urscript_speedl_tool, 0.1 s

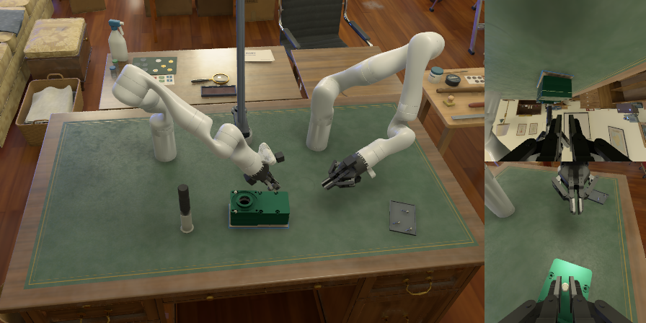R 141 1166 1049, 54 82 19, 34 0 -94, 11. L 345 1203 1089, -81 46 -36, 40 0 -91, 10. Camera 1349, 2 71 70, 100 -2 0

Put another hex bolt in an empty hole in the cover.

speedl(in_tool([-0.116, -0.143, -0.005, -0.20, 0.00, 0.26]), a=5) # right
rq_move(255) # right
speedl(in_tool([0.123, -0.127, -0.136, 0.37, 0.52, 0.29]), a=5) # left
rq_move(225) # left
